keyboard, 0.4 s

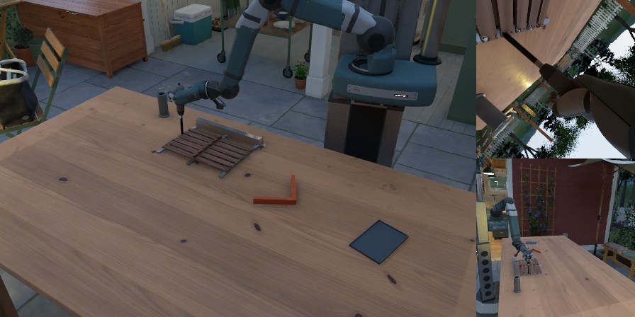R -258 713 1519, -65 12 75, -74 11 -66, 0, tips 35 63 103, 20 37 68, 5 35 70. Base. Camera 880, -1 55 83, 100 1 0

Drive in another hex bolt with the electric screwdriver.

> a5 w2
